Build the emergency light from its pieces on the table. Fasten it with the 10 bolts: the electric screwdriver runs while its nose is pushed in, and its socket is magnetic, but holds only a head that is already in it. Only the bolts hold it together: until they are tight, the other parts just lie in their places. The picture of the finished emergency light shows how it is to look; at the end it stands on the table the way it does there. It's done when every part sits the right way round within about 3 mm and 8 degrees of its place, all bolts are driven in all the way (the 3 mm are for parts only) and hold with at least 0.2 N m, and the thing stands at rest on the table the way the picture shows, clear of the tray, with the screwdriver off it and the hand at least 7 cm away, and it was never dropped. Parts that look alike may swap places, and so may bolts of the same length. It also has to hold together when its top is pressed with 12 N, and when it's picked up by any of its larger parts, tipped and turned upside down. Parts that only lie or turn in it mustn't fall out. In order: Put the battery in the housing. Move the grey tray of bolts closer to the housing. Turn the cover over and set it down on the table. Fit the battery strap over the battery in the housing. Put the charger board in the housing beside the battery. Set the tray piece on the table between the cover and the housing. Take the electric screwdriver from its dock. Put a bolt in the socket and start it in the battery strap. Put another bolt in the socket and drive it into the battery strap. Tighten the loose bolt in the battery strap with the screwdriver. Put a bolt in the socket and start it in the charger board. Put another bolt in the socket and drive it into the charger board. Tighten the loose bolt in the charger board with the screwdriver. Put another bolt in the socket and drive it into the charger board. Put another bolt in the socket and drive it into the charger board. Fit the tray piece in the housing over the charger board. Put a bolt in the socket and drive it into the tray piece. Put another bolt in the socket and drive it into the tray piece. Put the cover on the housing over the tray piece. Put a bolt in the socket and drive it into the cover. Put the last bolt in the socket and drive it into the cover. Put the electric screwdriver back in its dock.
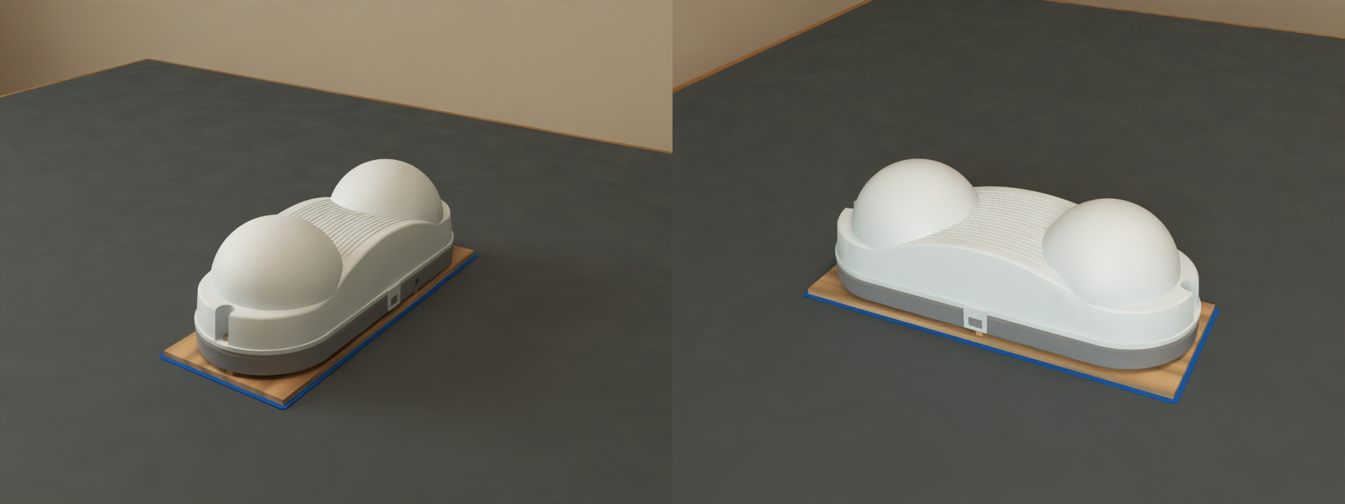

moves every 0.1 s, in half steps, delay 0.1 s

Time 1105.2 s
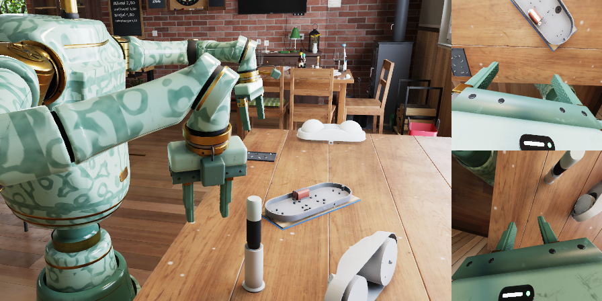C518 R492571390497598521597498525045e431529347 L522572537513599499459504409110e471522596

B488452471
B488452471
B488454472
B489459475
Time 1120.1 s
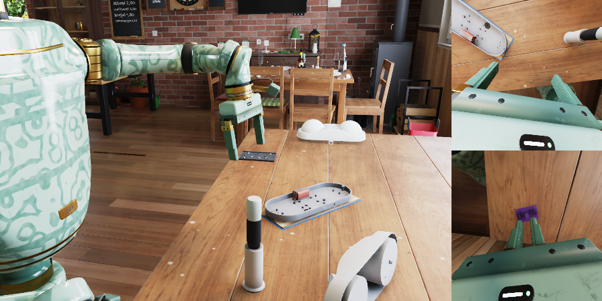C518 R461622339499597524600499509016e394551310 L515572476512599497444504417110e474522543

R500534506
R498524506
R499514504
R499506504
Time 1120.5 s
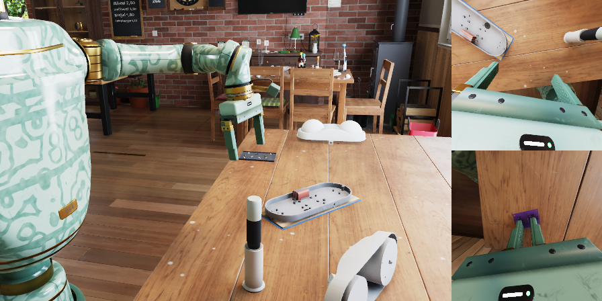C518 R461628340499597524600499508016e395553312 L515572476512599497444504417110e474522543

R499502502
hold
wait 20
R498500499500500500484
hold
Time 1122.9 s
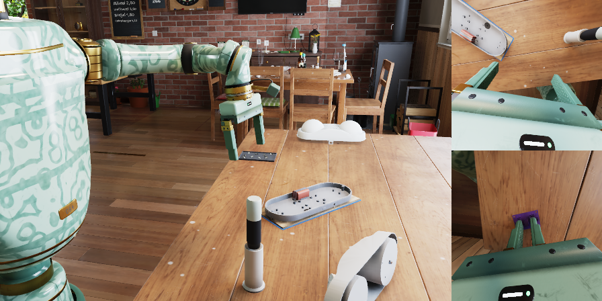C518 R461628340499597524600499508016e395554312 L515572476512599497444504417110e474522543

hold
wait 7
R500496500
R500488500
R499478502
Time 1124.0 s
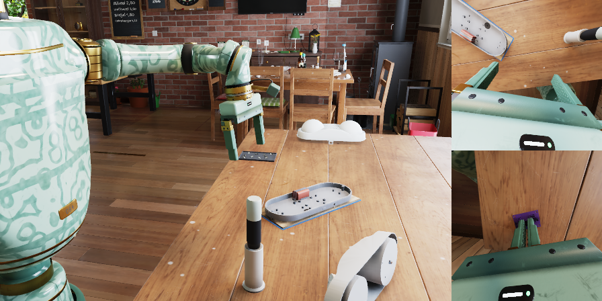C518 R461628340499597524600499508006e395554312 L515572476512599497444504417110e474522543

R499470502
R499470502
R500482500
R500494500502500501500
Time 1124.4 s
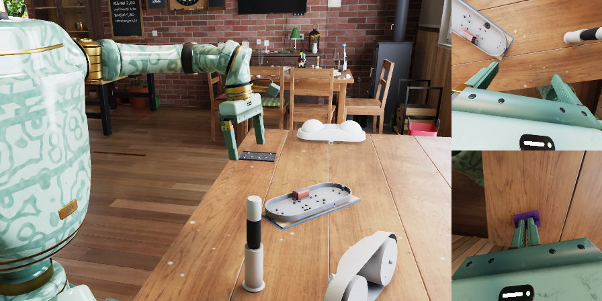C518 R461622341499597523600498508006e394551311 L515572476512599497444504417110e474522543

hold
hold
R498500499
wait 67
R503498503500504500500
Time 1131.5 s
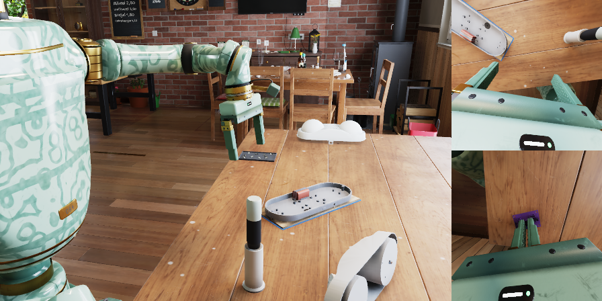C518 R461622340499597524600499508006e394551311 L515572476512599497444504417110e474522543

R507496504500510500500
R511492505500518500500
R516490511500528500500
R520488512500532500500
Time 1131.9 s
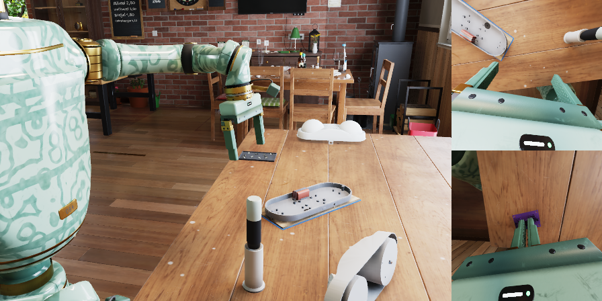C518 R464621342502597524600499495006e395551311 L515572476512599497444504417110e474522543

R521486512500534500500
R523486513500536500500
R523486513500536500500
R521486512500536500500
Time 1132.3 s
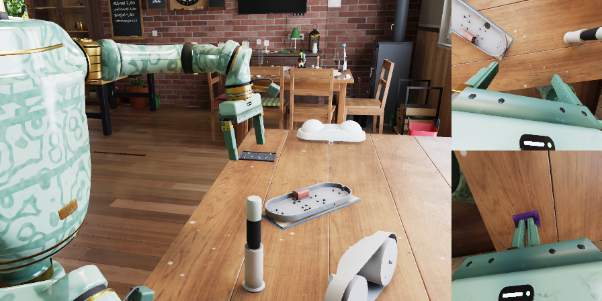C518 R468618344508597523596499472006e397551311 L515572476512599497444504417110e474522543

R521488512500536500500
R521488514500536500500
R521488514500536500500
R520486512500536500500
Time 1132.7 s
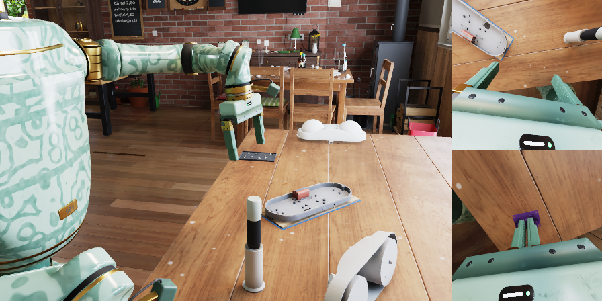C518 R473616347513597520585499447006e399551312 L515572476512599497444504417110e474522543

R520486512500536500500
R521486512500536500500
R521486512500536500500
R522488510500536500500
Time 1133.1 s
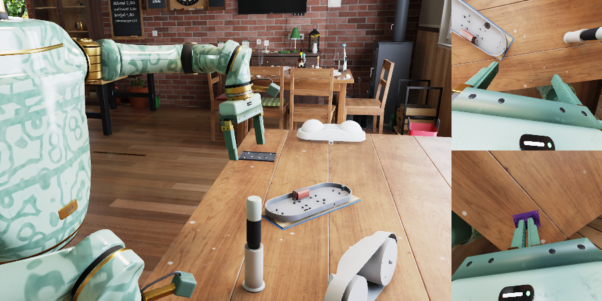C518 R477613349518597516568499426006e402552313 L515572476512599497444504417110e474522543

R521488512500536500500
R521488512500536500500
R520486510500534500500
R520486510500534500500
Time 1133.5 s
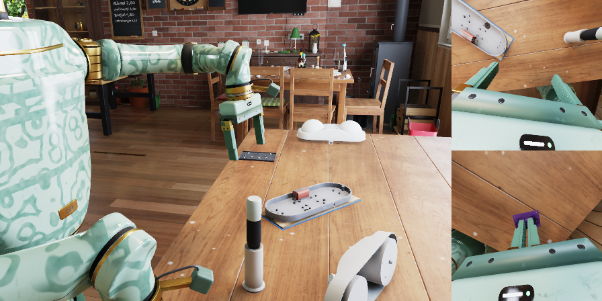C518 R482610352522597510543500410006e407553315 L515572476512599497444504417110e474522543

R520486510500536500500
R520488512500536500500
R521486512500536500500
R520486512500536500500
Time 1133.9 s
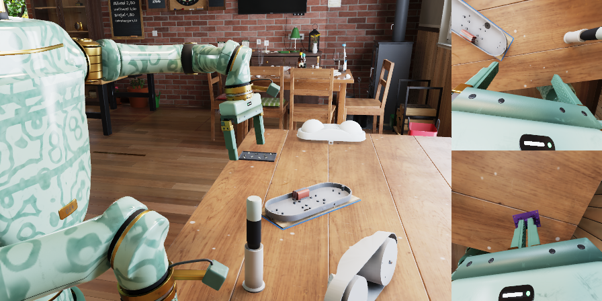C518 R487608354523597504517500401006e412553317 L515572476512599497444504417110e474522543

R520486512500536500500
R520486510500536500500
R520486510500536500500
R520486510500536500500
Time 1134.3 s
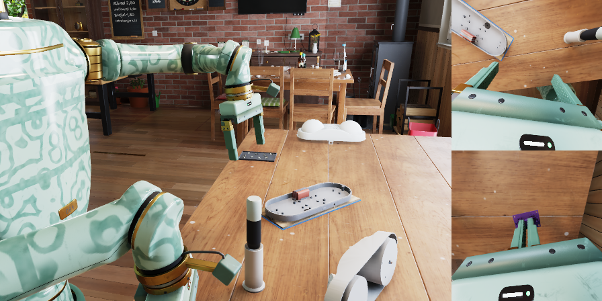C518 R491605356524597498493500400006e416553319 L515572476512599497444504417110e474522543

R518486509500536500500
R518486511500536500500
R520486512500536500500
R519488514499534502500
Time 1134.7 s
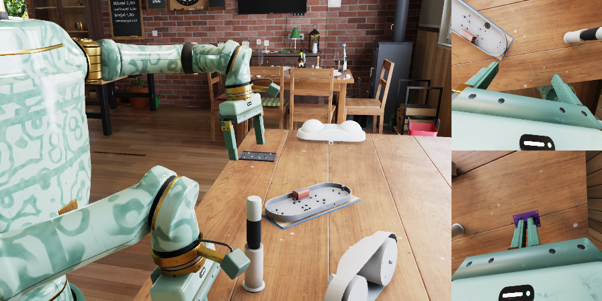C518 R495602358522597492466500406006e422552322 L515572476512599497444504417110e474522543

R519488514500534500500
R518488511500536500500
R518486511500536500500
R520486512500536500500
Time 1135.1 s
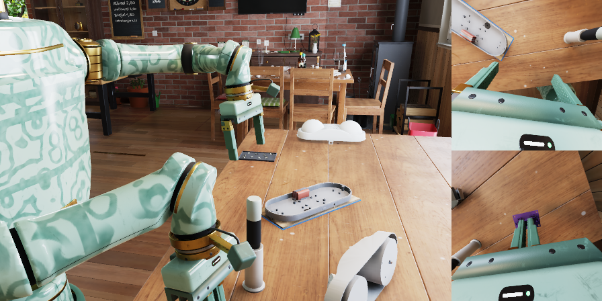C518 R499600361518597487443500418006e429550326 L515572476512599497444504417110e474522543

R520486512500536500500
R520486512500536500500
R518486511500536500500
R518484511500536500500
